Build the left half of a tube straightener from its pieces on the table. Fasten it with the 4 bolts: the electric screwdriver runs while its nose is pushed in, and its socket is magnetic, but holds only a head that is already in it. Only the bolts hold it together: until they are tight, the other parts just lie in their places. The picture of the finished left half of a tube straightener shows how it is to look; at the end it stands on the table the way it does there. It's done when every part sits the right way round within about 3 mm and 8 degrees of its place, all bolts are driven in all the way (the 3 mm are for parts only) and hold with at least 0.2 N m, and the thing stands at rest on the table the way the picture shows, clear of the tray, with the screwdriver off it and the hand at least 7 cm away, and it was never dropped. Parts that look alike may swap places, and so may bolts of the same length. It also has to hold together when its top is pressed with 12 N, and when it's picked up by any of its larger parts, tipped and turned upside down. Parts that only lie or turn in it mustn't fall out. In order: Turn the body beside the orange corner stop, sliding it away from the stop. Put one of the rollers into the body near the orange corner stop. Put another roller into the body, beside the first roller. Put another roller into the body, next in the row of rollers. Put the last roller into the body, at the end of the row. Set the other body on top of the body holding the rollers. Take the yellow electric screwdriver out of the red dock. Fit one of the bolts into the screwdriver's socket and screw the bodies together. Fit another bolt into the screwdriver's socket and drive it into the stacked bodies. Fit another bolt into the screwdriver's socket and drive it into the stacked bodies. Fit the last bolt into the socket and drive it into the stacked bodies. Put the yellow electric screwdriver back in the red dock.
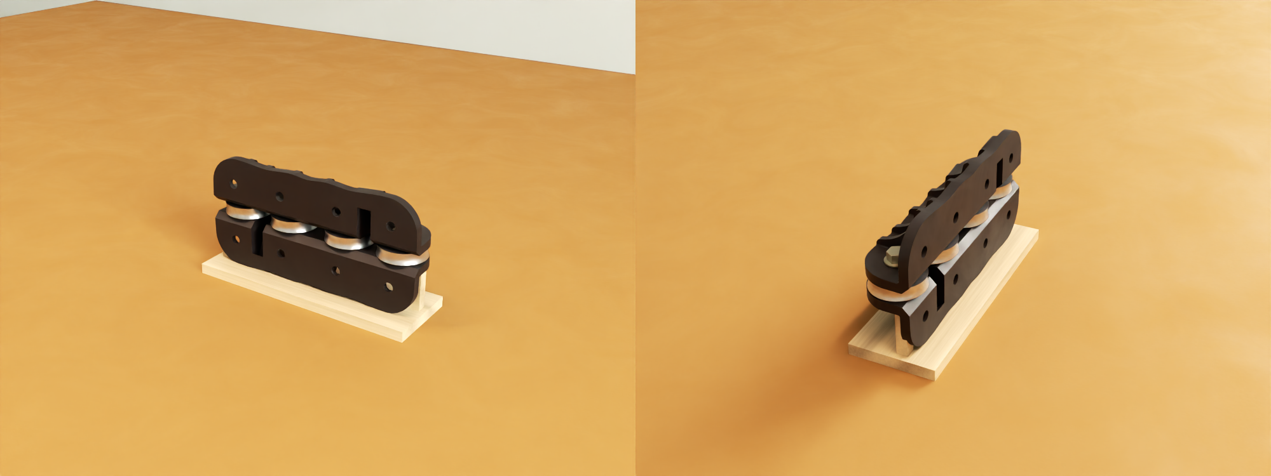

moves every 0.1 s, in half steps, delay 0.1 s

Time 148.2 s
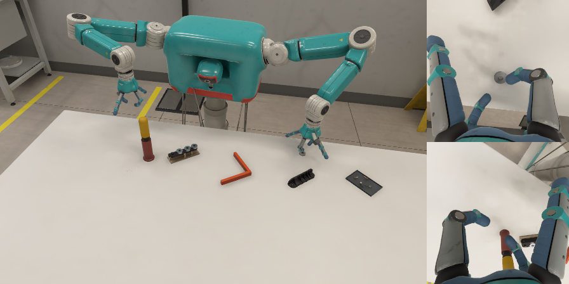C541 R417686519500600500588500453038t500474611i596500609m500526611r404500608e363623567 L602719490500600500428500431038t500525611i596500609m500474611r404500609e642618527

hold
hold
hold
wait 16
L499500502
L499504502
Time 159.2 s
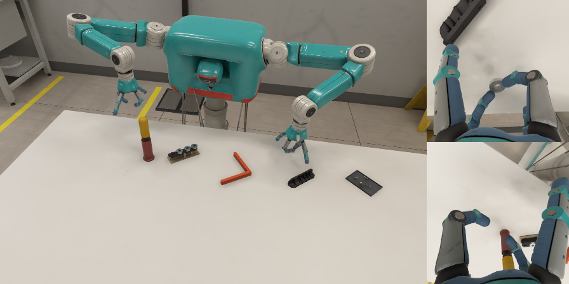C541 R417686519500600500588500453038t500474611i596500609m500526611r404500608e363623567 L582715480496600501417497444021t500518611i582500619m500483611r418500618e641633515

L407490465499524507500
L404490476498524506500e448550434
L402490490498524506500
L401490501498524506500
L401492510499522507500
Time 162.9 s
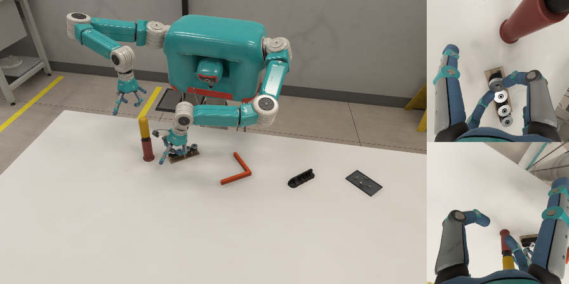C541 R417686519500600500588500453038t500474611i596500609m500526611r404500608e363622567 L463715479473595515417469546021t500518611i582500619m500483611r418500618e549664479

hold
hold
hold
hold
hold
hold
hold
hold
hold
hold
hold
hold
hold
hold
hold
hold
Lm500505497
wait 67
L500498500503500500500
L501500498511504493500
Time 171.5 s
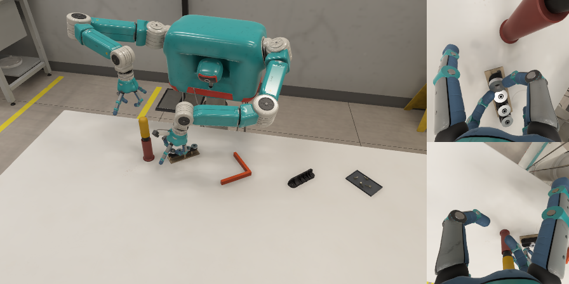C541 R417686519500600500588500453038t500474611i596500609m500526611r404500608e363622567 L463715479473595515417469546021t500518611i582500619m500484611r418500618e549664479

L501500498521508486500
L498500499527510483500
L500502500525510485500
L502500501515506491500
L502500501
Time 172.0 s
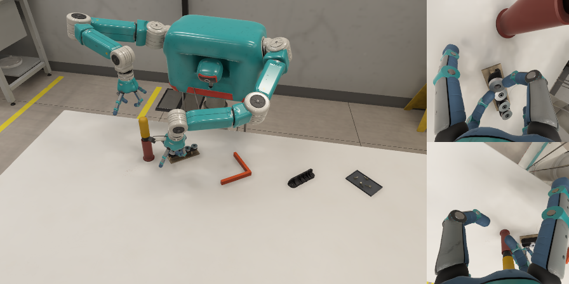C541 R416686519500600500588500453038t500474611i596500609m500526611r404500608e363622567 L463716479485593534416470546021t500518611i582500619m500484611r418500618e540663482

L500500500
L499500502
hold
L499498502
L497498503
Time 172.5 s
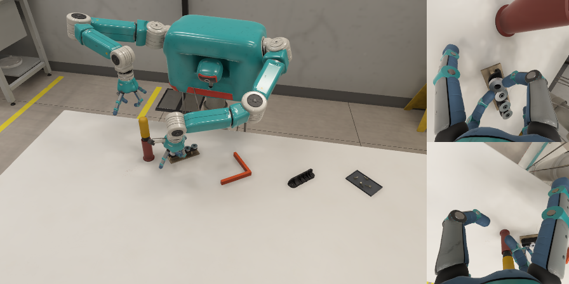C541 R417686519500600500588500453038t500474611i596500609m500526611r404500608e363622567 L463717479487592536416470546021t500518611i582500619m500484611r418500618e539663483

L497496503500500497500
L497496503493500486500
L496496505486500476500
L495498503484500472500
L496500502485500475500
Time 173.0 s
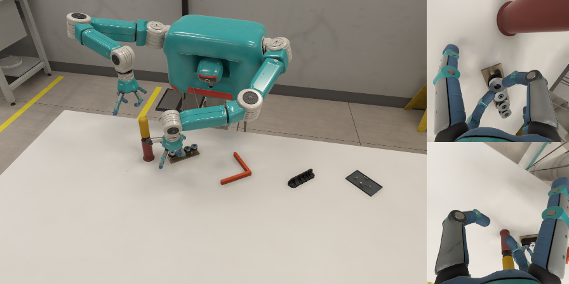C541 R417686519500600500588500453038t500474611i596500609m500526611r404500608e363622567 L462718480495595531414480547021t500518611i582500619m500484611r418500618e534660484

L497502503488500480500
L500504503492500488500t500498499m500503499
Lt500499500m500501500
Lt500501500m500499500
Lt500503500m500497500
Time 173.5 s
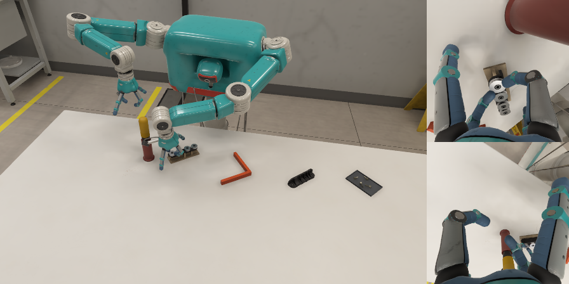C541 R416686519500600500588500453038t500474611i596500609m500526611r404500608e363622567 L462719480510597522412498548020t500518611i582500619m500485611r418500618e525657489

Lt500504500m500496500
Lt500506500i502500499m500493500r498500499
Lt500504500i508500495m500494500r493500496
Li511500493r489500493
Li510500493r489500493
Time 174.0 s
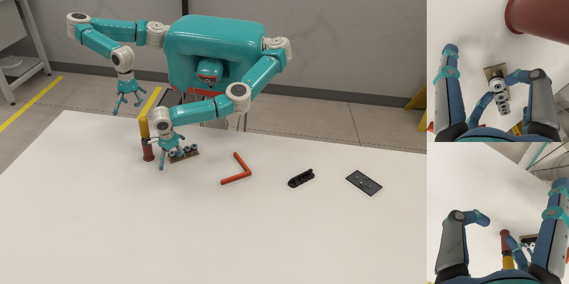C541 R417686519500600500588500453038t500474611i596500609m500526611r404500608e363622567 L462719480510597522412498548031t500523611i584500618m500479611r416500617e525657489

Li507500494m500498500r492500494
Li505500496r495500496
hold
Li503500497r497500497
hold
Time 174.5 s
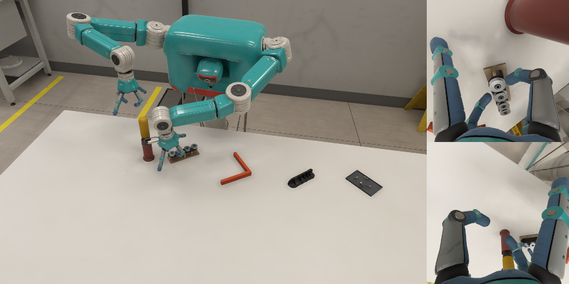C541 R417686519500600500588500453038t500474611i596500609m500526611r404500608e363622567 L462719480510597523412498548035t500524611i594500611m500476611r406500611e525657489

hold
Li503500497r498500498
Li503500497
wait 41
L499494502
L499490502
L502484501
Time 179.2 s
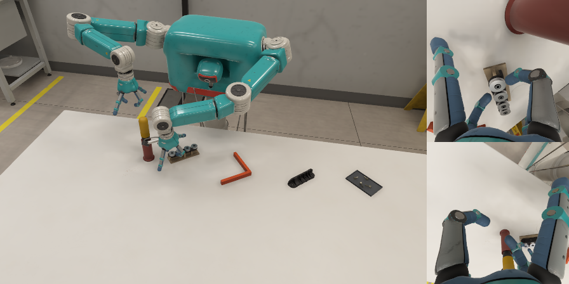C541 R417686519500600500588500453038t500474611i596500609m500526611r404500608e363622567 L462719480510597523412498548035t500524611i593500611m500476611r406500611e525657489

L502478501
L502472501t500501500
L502460501
L520456498500502500500t500499500i503500497m500501500
L552462491499506502500t500496499i501500499m500504499r499500499
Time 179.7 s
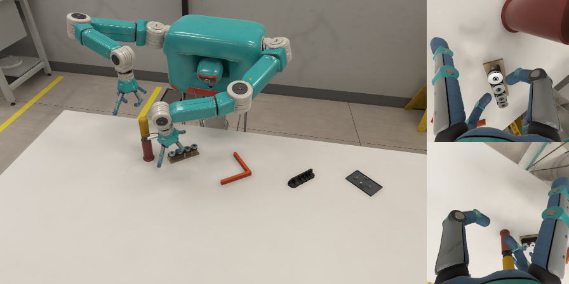C541 R417686519500600500588500453038t500474611i596500609m500526611r404500608e363622567 L462713480510597522412498548036t500525611i593500611m500476611r406500611e526654487

L580474485499510504500i499500501r501500501
L594484484499510504500i498500502m500504499r503500502
L598490485499510504500i498500502m500503499r503500502e606512462
L598494485499512504500t500498500i498500502r503500502
L598494485496512505500r505500503
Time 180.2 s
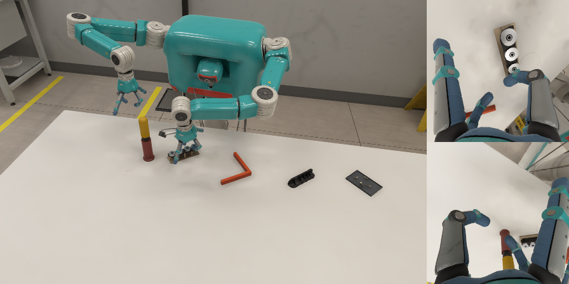C541 R417686519500600500588500453038t500474611i596500609m500526611r404500608e363623567 L482707476508598520417496555028t500521610i591500613m500480610r409500613e549654476

L599492483496510505500t500498500m500502500r506500504
L599494483499510504500t500498500i499500501m500502500
L598494482499510504500m500502500r504500503
L596492483497512503500t500498499m500502499r503500502
L598492485497512503500m500502499
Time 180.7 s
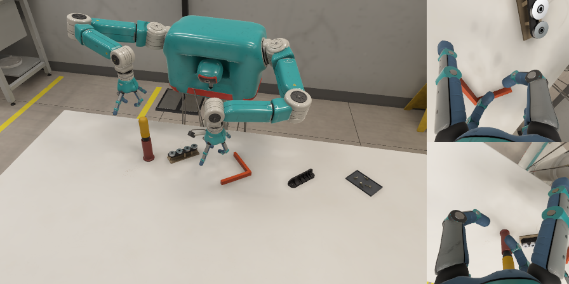C541 R417686519500600500588500453038t500474611i596500609m500526611r404500608e363623567 L509706470505598517423493563023t500518610i588500615m500482609r415500617e577654473

L598492485499510504500t500498500m500502500
L598492485498510506500
L598492482498512506500m500502500
L598494482497512503500t500499500m500502500
L596494480497510503500t500498500
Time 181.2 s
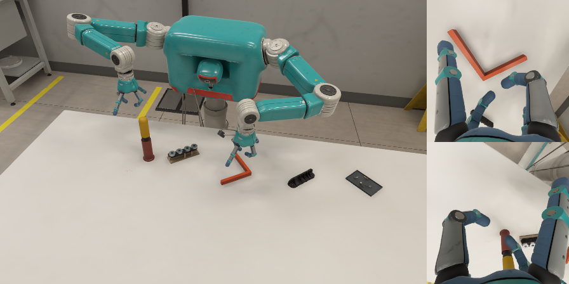C541 R417686519500600500588500453038t500474611i596500609m500526611r404500608e363623567 L535705466502599514431491571018t500516610i588500615m500485609r417500618e603651479

L596494480498510506500m500502500
L596494483498510506500
L598494485496510505500t500498500m500502500
L598494482496512505500
L598494482499512504500m500502500
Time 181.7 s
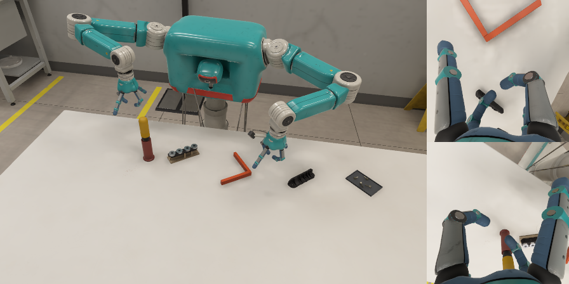C541 R417686519500600500588500453038t500474611i596500609m500526611r404500608e363623567 L561705460498599511438490578014t500514610i588500615m500487609r417500618e624644492

L596496483499510504500t500499500
L591500484496510505500t500501501i508500493m500498502r486500490
L575508487497508503500r489500492
L556520492499506502500r490500492
L534528497499504502500i506500495r495500495
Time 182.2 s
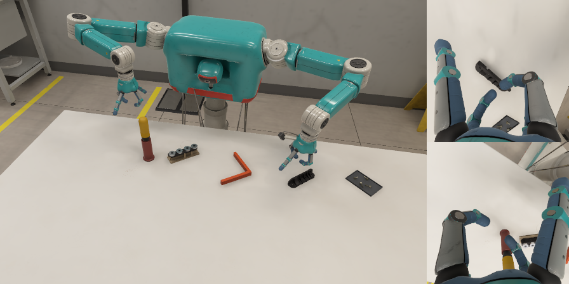C541 R417686519500600500588500453038t500474611i596500609m500526611r404500608e363623567 L585705455495599509447489584013t500513610i592500613m500487610r409500613e634638504

L514528499i502500498
L503518500i503500497
L499508502r499500500
hold
hold
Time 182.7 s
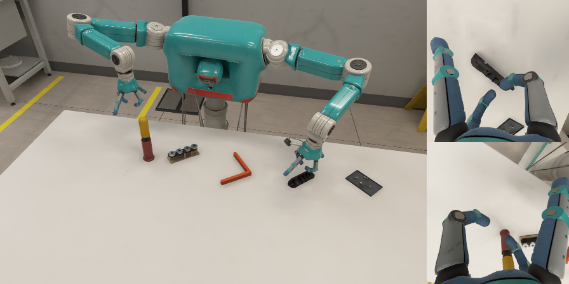C541 R417686519500600500588500453038t500474611i596500609m500526611r404500608e363623567 L590712455494599509448489585014t500514611i593500611m500486611r404500608e635639505

L502496501
hold
Lt500502502m500498502
Lt500511508m500487509
Lt500531515m500466515
Lt500545513m500454513
